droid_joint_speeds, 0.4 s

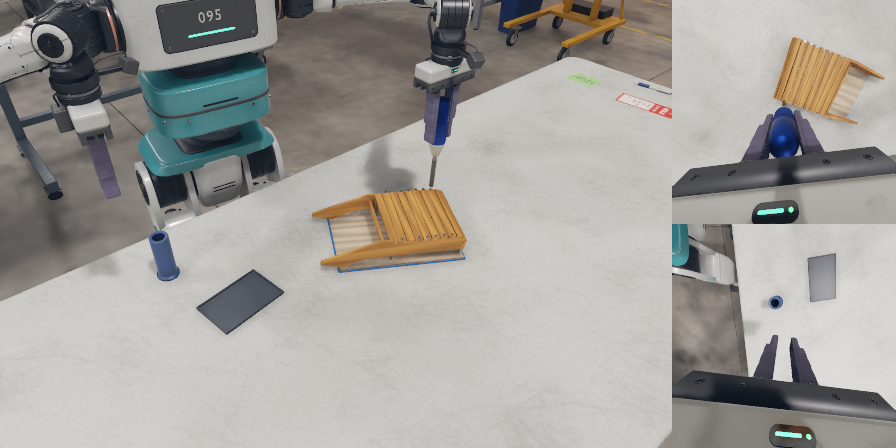R joints 85 65 -64 121 -81 109 -33, 369 -290 271, 0 0 -100, 100 0 0, 22. L joints 91 69 -84 102 -88 97 -141, 442 376 215, 0 0 -100, 9 -100 0, 37. Torso joints 367. Base. Camera 1227 -339 809, -67 39 -63, 51 86 0

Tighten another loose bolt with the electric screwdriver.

[0.00, 0.00, 0.00, 0.00, 0.00, 0.00, 0.00, 0.83, -0.01, -0.02, 0.01, 0.11, 0.02, 0.00, -0.01, 0.79, 0.000, 0.000, 0.000, 0.000]
